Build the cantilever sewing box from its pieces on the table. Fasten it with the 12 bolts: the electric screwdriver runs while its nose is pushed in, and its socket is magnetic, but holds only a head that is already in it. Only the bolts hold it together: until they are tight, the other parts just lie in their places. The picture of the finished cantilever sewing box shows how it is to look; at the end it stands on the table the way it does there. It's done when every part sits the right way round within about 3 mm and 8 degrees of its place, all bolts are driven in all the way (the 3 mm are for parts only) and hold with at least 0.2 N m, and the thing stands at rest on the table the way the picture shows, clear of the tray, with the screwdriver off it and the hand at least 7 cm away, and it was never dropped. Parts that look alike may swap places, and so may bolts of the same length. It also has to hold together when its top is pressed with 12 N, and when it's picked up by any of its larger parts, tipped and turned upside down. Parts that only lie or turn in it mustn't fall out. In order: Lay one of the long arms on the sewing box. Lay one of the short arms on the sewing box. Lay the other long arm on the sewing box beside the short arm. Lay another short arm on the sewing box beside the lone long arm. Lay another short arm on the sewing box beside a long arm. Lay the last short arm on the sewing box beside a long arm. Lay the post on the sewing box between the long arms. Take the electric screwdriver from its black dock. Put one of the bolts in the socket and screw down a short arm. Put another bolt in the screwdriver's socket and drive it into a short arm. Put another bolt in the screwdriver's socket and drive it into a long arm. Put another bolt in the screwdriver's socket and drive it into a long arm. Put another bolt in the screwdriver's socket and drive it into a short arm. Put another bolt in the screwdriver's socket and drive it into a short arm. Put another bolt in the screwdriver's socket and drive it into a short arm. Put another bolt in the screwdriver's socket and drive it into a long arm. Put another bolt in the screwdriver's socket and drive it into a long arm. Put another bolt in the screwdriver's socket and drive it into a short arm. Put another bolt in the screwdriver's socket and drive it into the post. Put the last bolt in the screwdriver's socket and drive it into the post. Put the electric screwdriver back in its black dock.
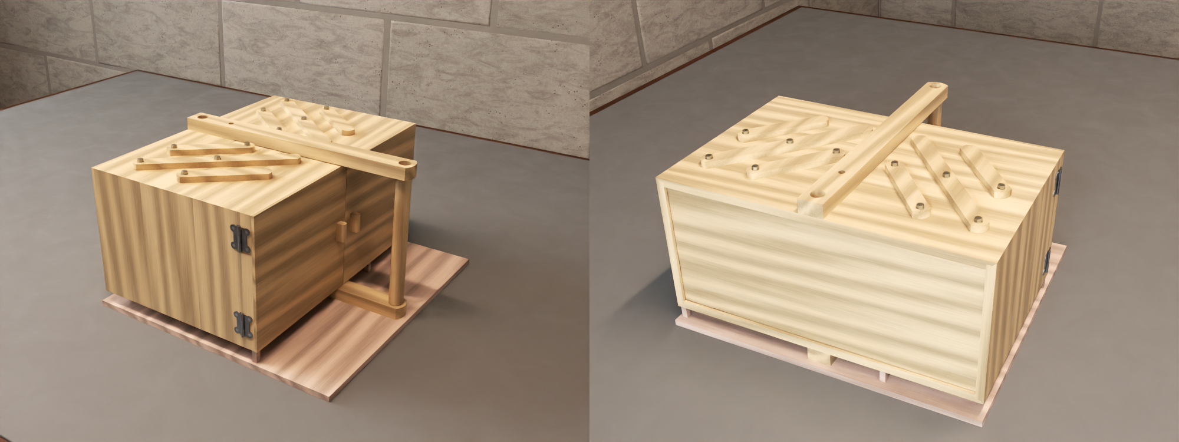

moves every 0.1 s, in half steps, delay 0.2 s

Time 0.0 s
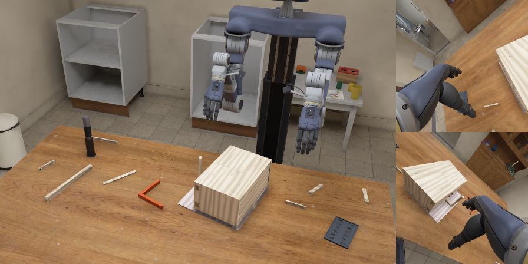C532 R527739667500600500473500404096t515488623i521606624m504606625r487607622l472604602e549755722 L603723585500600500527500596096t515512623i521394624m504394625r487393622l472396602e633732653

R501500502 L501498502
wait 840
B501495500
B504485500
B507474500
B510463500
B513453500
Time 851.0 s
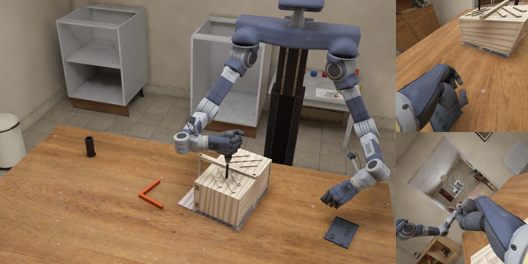C532 R548719591587494549548488413000t535564603i520538568m505536568r491533563l478531561e515732662 L638787576479591536587500549004t517467606i518439608m506457574r490460566l479461559e689743643

hold
hold
hold
hold
hold
hold
hold
hold
Rl499510486
hold
hold
hold
hold
Rr498510490
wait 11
Ri500507492r499511490
hold
hold
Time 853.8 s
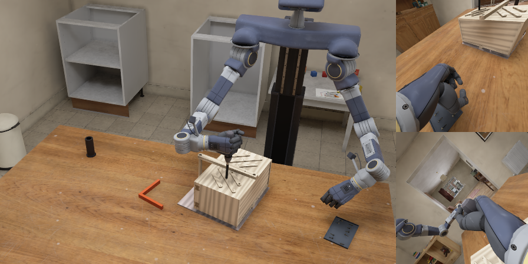C532 R549719591587495549548489413000t535564603i520538568m505536568r490533563l478531561e515732662 L638787576479591536587500549004t517467606i518439608m506457574r490460566l479461559e689743643

hold
hold
hold
hold
hold
hold
Ri501507492
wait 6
Rm500507491
hold
hold
hold
hold
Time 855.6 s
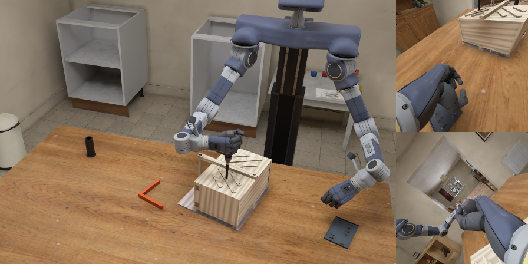C532 R549719591587495549548489413000t535564603i520538568m506536568r491533563l478531561e515732662 L638787576479591536587500549004t517467606i518439608m506457574r490460566l479461559e689743643

hold
Rm500508492r499510490
hold
Rl500511486
Ri501507491
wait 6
R501502502
R502504503
R503506505
R502508503
R504508502
R504508502
Ri501507492l499510487
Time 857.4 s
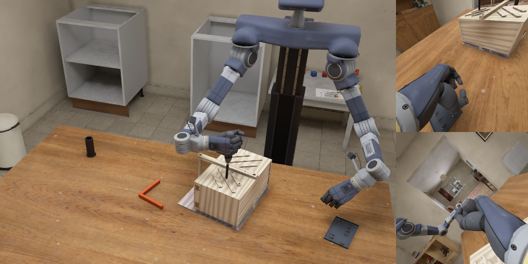C532 R549720592587496549548488413000t535564603i520538568m506536568r491533563l478531561e515733662 L638787576479591536587500549004t517467606i518439608m506457574r490460566l479461559e689743643

R501508502501500497500
hold
hold
hold
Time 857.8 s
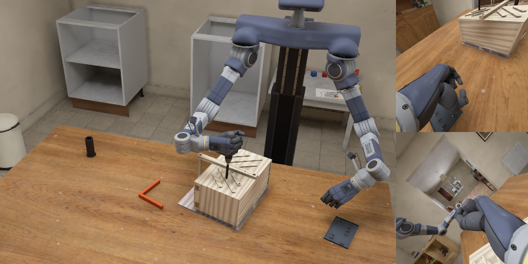C532 R549720592587496549548488413000t535564603i520538568m506536568r491533563l478531561e515733662 L638787576479591536587500549004t517467606i518439608m506457574r490460566l479461559e689743643

R501508502
Rm499508492
hold
hold
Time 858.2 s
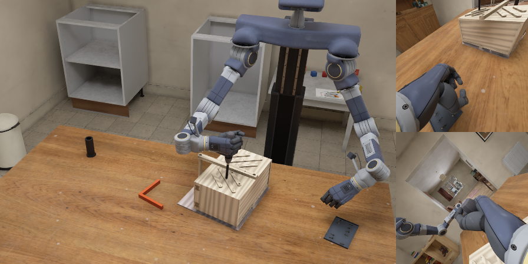C532 R549721592587497549548488413000t535564603i520538568m506536568r491533563l478531561e515733662 L638787576479591536587500549004t517467606i518439608m506457574r490460566l479461559e689743642

hold
hold
R501508502
hold
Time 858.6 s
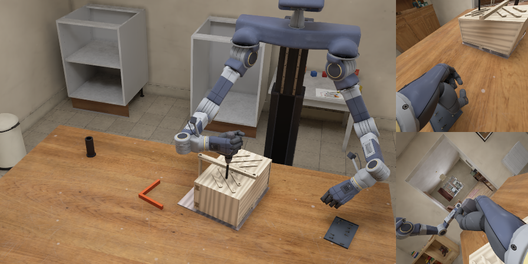C532 R549721592587497549548488413000t535564603i520538568m505536568r491533563l478531561e515733662 L638787576479591536587500549004t517467606i518439608m506457574r490460566l479461559e689743642

hold
hold
R501508502
hold
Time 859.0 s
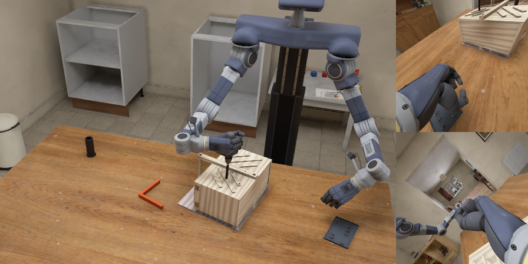C532 R549721592587497549548488413000t535564603i520538568m505536568r491533563l478531561e515733662 L638787576479591536587500549004t517467606i518439608m506457574r490460566l479461559e689743642

hold
R501508502m500507492
hold
R501508502l499510486
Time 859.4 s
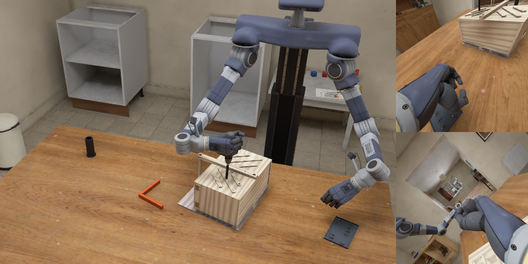C532 R549721592587497549548488413000t535564603i520538568m505536568r491533563l478531561e515733662 L638787576479591536587500549004t517467606i518439608m506457574r490460566l479461559e689743642

R500510500
Rr498510489
R499508503
Ri500507491
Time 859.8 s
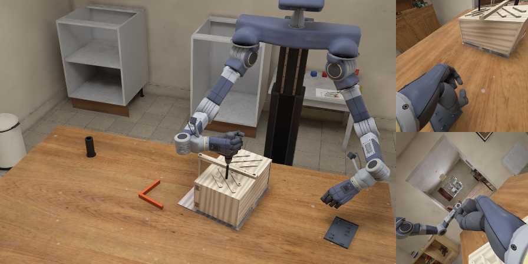C532 R549721592587497549548488413000t535564603i520538568m505536568r491533563l478531561e515733662 L638787576479591536587500549004t517467606i518439608m506457574r490460566l479461559e689743642

hold
R501508502
Rl500511486
hold
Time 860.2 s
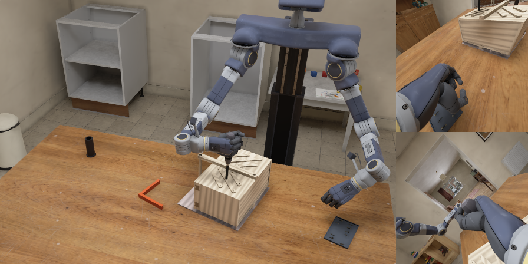C532 R549721592587497549548488413000t535564603i520538568m505536568r490533563l478531561e515733662 L638787576479591536587500549004t517467606i518439608m506457574r490460566l479461559e689743642

hold
Rr499510490
hold
hold
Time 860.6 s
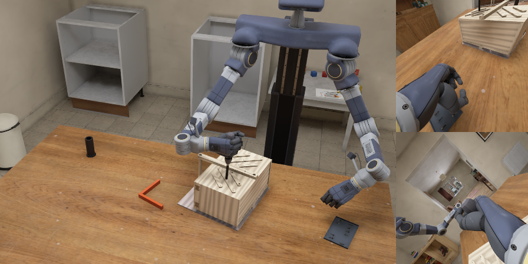C532 R549722592587497549548488413000t535564603i520538568m505536568r491533563l478531561e515733662 L638787576479591536587500549004t517467606i518439608m506457574r490460566l479461559e689743642

hold
Ri501507492m500508492
hold
hold
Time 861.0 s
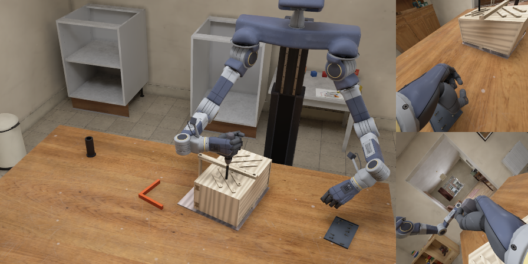C532 R549722592587497549548488413000t535564603i520538568m505536568r491532563l478531560e515733662 L638787576479591536587500549004t517467606i518439608m506457574r490460566l479461559e689743642

hold
Rr499511490
hold
hold
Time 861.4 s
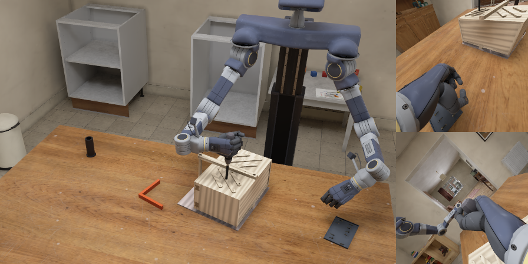C532 R549722592587497549548488413000t535564603i520538568m506536568r491533563l478531560e515733662 L638787576479591536587500549004t517467606i518439608m506457574r490460566l479461559e689743642

hold
Rl499510487
hold
hold
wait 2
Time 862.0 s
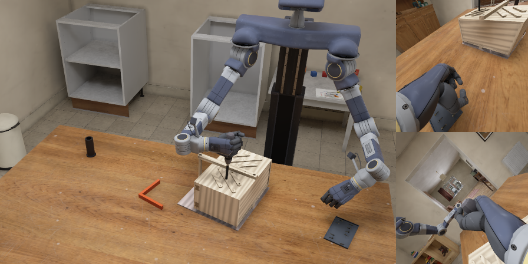C532 R549722592587497549548488413000t535564603i520538568m506536568r491533563l478531561e515733662 L638787576479591536587500549004t517467606i518439608m506457574r490460566l479461559e689743642

hold
hold
hold
Rm500508493
hold
hold
Ri501507492
hold
hold
hold
hold
Rm499507492r498510490
hold
hold
hold
hold
hold
hold
hold
hold
hold
Rm500507492
hold
hold
hold
Rr499511490
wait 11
Ri500507492m500507492
hold
hold
hold
hold
hold
hold
hold
Ri501507492
hold
hold
hold
hold
hold
hold
hold
hold
hold
Rl500510486
hold
hold
hold
R500504500
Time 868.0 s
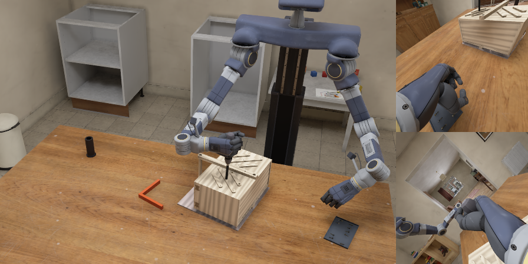C532 R549722592587497549548488413000t535564603i520538568m506536568r491533563l478531561e515733662 L638787576479591536587500549004t517467606i518439608m506457574r490460566l479461559e689743642

R498500501
R498498501
R497494499l499510486
R497490499i501507491
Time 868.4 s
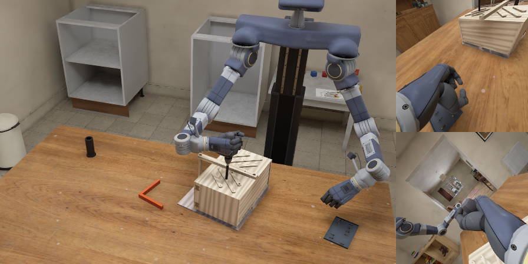C532 R549721592587496549548488413000t535564603i520538568m506536568r491533563l478531561e515733662 L638787576479591536587500549004t517467606i518439608m506457574r490460566l479461559e689743642

R498486501
R499480503r499510490
R500472504497500502500
R504470507498498504500
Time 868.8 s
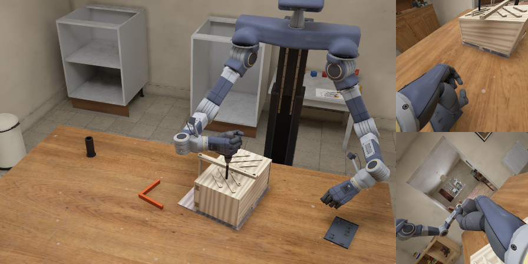C532 R548719591587494549548488413000t535564603i520538568m505536568r491533563l478531561e515733662 L638787576479591536587500549004t517467606i518439608m506457574r490460566l479461559e689743643

R509472511493494508500
R513476518490490515500
R520486526487484521500
R525496532483480526500e485480490
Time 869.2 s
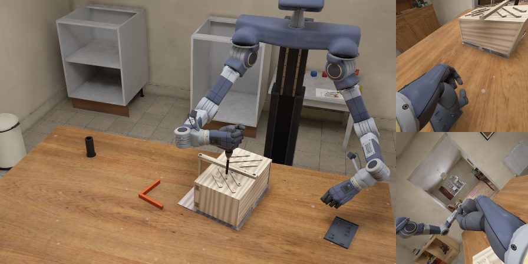C532 R550714593586500552551488415000t535564603i520538568m505536568r491533563l478531561e514732661 L638787576479591536587500549004t517467606i518439608m506457574r490460566l479461559e689743643

R533508536478476529500
R536520542475474533500i501507492
R536528542472472532500e493486495
R535534544470470529500e483482498
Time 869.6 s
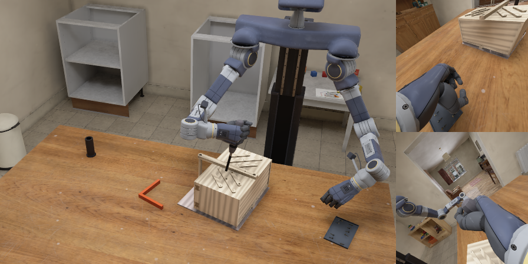C532 R555715600574524563567489426000t535564603i520538568m505536568r491533563l478531561e512729660 L638787576479591536587500549004t517467606i518439608m506457574r490460566l479461559e689743643

R537538543469470527500e477480504
R538540545468470525500e483486503
R539542547469470523500e493494504
R539546547469470518500l500511486e490492506
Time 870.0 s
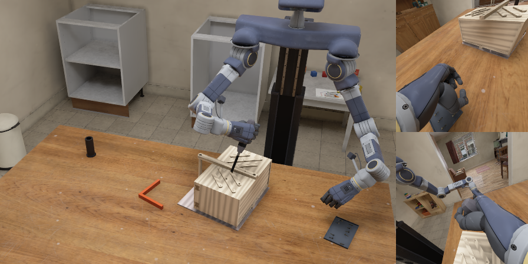C532 R564726611547555569585491449000t535564603i520538568m505536568r491533563l478531561e508725660 L638787576479591536587500549004t517467606i518439608m506457574r490460566l479461559e689743643

R540548549468468516500
R539550551467466515500
R542554552468466512500e509516508
R542558552468464509500
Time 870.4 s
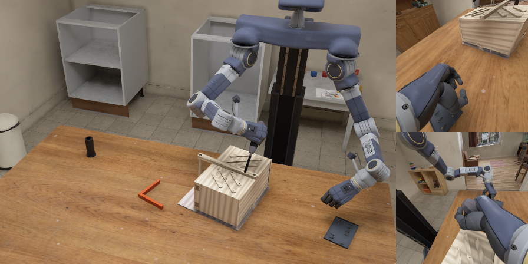C532 R572739622522575562596493473000t535564603i520538568m505536568r491533563l478531561e508726662 L638787576479591536587500549004t517467606i518439608m506457574r490460566l479461559e689743643

R541560555471462505500
R540560558471462503500
R542562557472462500500e516524516
R542566557476462498500
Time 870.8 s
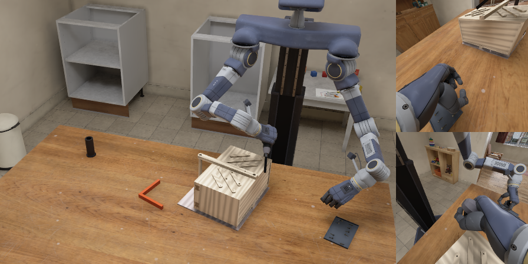C532 R579752632504587549600495500000t535564603i520538568m505536568r491533563l478531561e510730664 L638787576479591536587500549004t517467606i518439608m506457574r490460566l479461559e689743643

R538570554482462497500
R535570552485462497500
R533568548486462496500l499510486e519516501
R532566544491464496500
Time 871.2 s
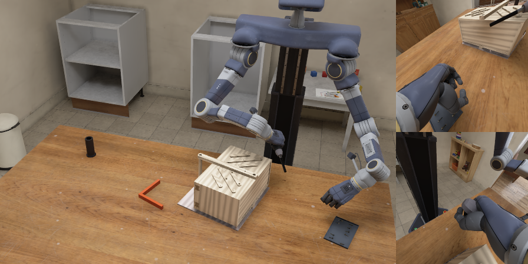C532 R588768643493593535595496530000t535564603i520538568m505536568r491533563l478531561e515736667 L638787576479591536587500549004t517467606i518439608m506457574r490460566l479461559e689742643

R525558534494470497500
R517546525495476499500r498510489
R512532516496484498500
R506518510496492498500
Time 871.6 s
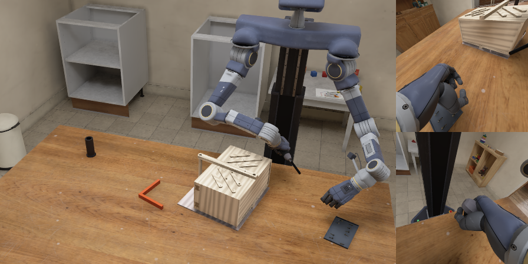C532 R594783652486595526583497555000t535564603i520538568m505536568r491533563l478531561e521740666 L638787576479591536587500549004t517467606i518439608m506457574r490460566l479461559e689743643

R501506506
R500500504499500498500
hold
hold
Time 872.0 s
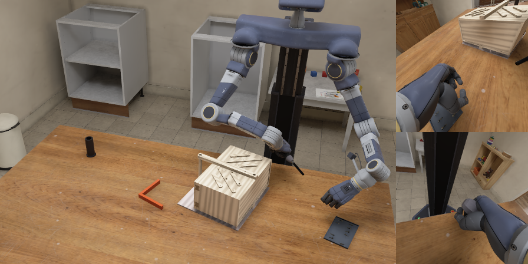C532 R595786653486596525581497558000t535564603i520538568m505536568r490533563l478531561e522740666 L638787576479591536587500549004t517467606i518439608m506457574r490460566l479461559e689743643

hold
Rr499511490
hold
hold
hold
hold
hold
hold
hold
hold
Rm500508492
hold
Rl500511486
hold
hold
hold
hold
hold
hold
hold
hold
Ri500508492
Rl499510486
hold
hold
Ri501507492
Rr499511490
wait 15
Ri501507491
hold
hold
hold
Rr499510490
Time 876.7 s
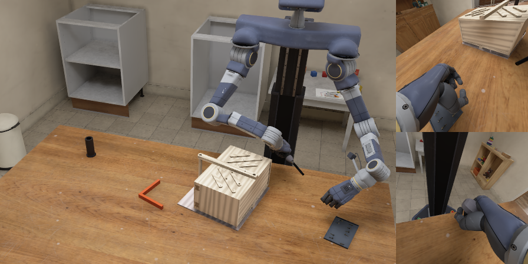C532 R595786653486596525581496558000t535564603i520538568m505536568r491533563l478531561e522740666 L638787576479591536587500549004t517467606i518439608m506457574r490460566l479461559e689743643

Rm499508492
Rl500511485
hold
hold
hold
hold
hold
hold
Rm500508492
hold
hold
hold
Ri502507492
hold
Rl499510486
Ri501507492
hold
hold
hold
Rm500508492
Ri500507492
Rr498510490
hold
hold
hold
hold
hold
hold
Rr499510490
hold
hold
Ri501507492
hold
hold
hold
hold
hold
hold
hold
hold
hold
Rl500511485
Rr499510490
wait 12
Rl499510486
hold
hold
Rr499510489
hold
hold
hold
hold
hold
hold
hold
hold
Rr499511490
hold
hold
hold
Rm501507492
hold
hold
hold
Rm500508492
hold
hold
Rm499507492
hold
hold
Rl500511485
hold
hold
hold
hold
hold
hold
hold
Rm500508492
hold
Rl499510486 L502500499500496500500
L504500495498488501500t500501500i500499499
Rr498510490 L509502488496478500500
L513504479495470499500e499508522
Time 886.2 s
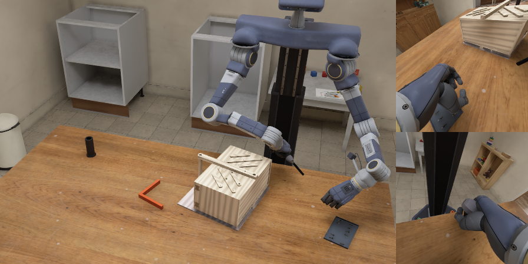C532 R595786653486596525581496558000t535564603i520538568m505536568r491533563l478531561e522740666 L639787575478591535585501553004t517467606i518439608m506457574r490460566l479461559e689743644

L518510467492460498500
L520516458488454495500
L519518450485452495500
L520522442483450494500
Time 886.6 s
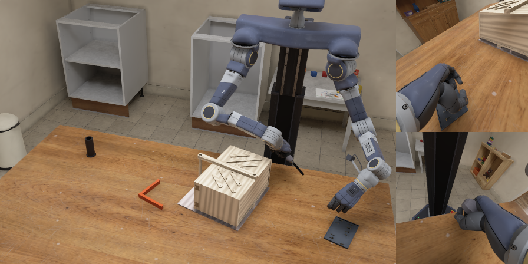C532 R595786653486596525581496558000t535564603i520538568m505536568r490533563l478531561e522740666 L642789569471593524570503572005t517468606i518438607m506457574r490460566l479461559e688745648

L518524443483452491500
L515522450487452489500
L516516460491450489500
L519510473495450491500
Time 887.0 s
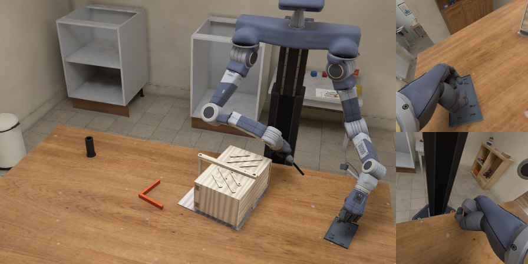C532 R595786653486596525581496558000t535564603i520538568m505536568r490533563l478531561e522740666 L646795555471596503539509592005t517468606i518438607m506457574r490460566l479461559e683749653

Rr499511490 L519504484499450494500
L518498492503452494500
L516498495504460495500
L512498497504468495500e493502495
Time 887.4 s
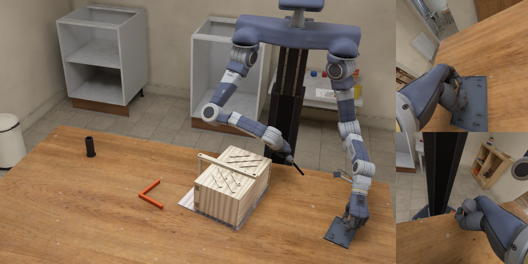C532 R595786653486596525581496558000t535564603i520538568m505536568r491533563l478531561e522740666 L651797549479597491498508600005t517468606i518438607m506457574r490460566l479461559e675752656

R500496500499500498500 L507500500504478495500
L504498500501488497500
L502498499500494500500
hold
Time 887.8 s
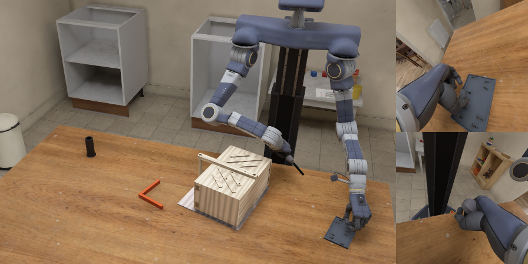C532 R595786653487596526581496558000t535564603i520538568m505536568r491533563l478531561e522740666 L653797548482598490482506598005t517468606i518438607m506457574r490460566l479461559e674753656

R499498503l500511486
hold
hold
hold
hold
L499498503
hold
hold
hold
hold
hold
hold
hold
hold
hold
Rl499510486
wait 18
Rr499511490
hold
hold
hold
hold
hold
hold
L499500503
L499508503t500497499i500503499m500500499
L500516504t501492497i501507497m500500497r500500497l500500498
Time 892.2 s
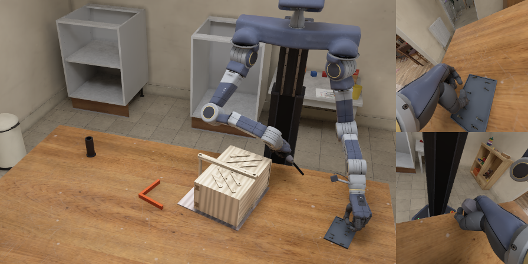C532 R595786653487596526581496558000t535564603i520538568m505536568r491533563l478531561e522740666 L654797548482598490480506598005t517468606i518438607m506457574r490460566l479461559e673753656

L500528504500498500500t502488495i502510495
L502534503t501491496i501508497m500500497r500500497l500500497
L500532504t499506503i499495503m500500502r500500502l500500502
L499526503r500500502l500500502
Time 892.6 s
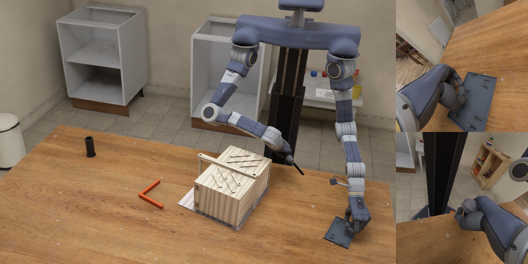C532 R595786653487596526581496558000t535564603i520538568m505536568r491533563l478531561e522740666 L654803548482598490479506598000t519459603i520446604m506457571r490460563l479461557e673753656

L499520503i499494503r500500502
Rl500511485 L499514503m500500502r500500502l500500501
L499510503r500500501
L501508502
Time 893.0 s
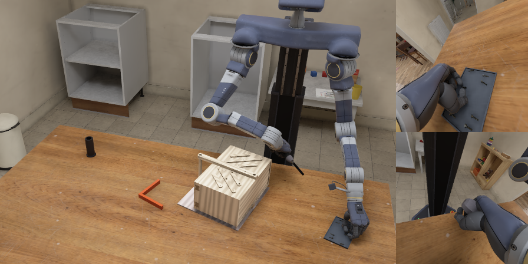C532 R595786653487596526581496558000t535564603i520538568m505536568r491533563l478531561e522740666 L654808548482598490479506598003t517466606i518440608m506457574r490460565l479461559e672753656

Rr499510490 L501506502
hold
hold
Lt499502501
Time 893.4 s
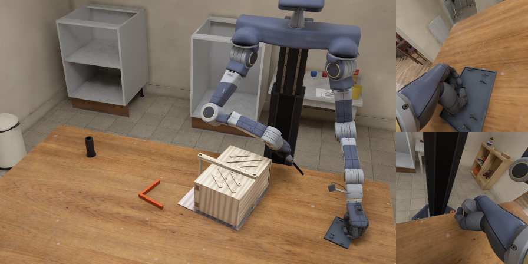C532 R595786653487596525581496558000t535564603i520538568m505536568r491533563l478531561e522740666 L654809548482598490479506598002t518465605i518440608m506457574r490460566l479461559e672753656

Lt499502502
hold
Lt499502502
Lt499503502
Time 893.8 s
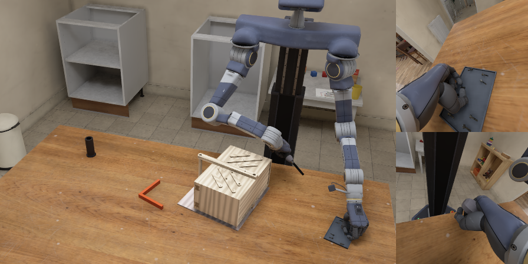C532 R595786653487596526581496558000t535564603i520538568m505536568r491533563l478531561e522740666 L654809548482598490479506598003t518466605i518440608m506457574r490460566l479461559e672753656

Lt499502502i500501500
Rl499510486 Lt499497501i500505500
hold
Lt500497500i501505500
Lt500498500i501505500
Li501505500
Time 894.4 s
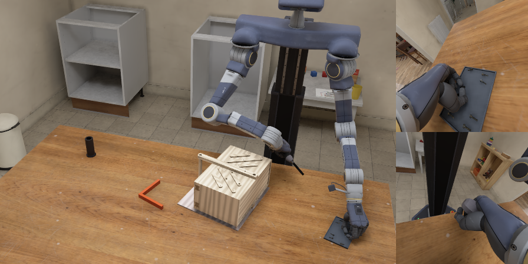C532 R595786653487596525581496558000t535564603i520538568m505536568r491533563l478531561e522740666 L654809548482598490479506598000t518463606i519444608m506457574r490460566l479461559e672753656

Rm499508493 Lt499499501
Lt499501501i499500500
Rr498510490 Lt499500500i500502499m500500499
Lt500498499i501503498m500500497r500500497l500500497
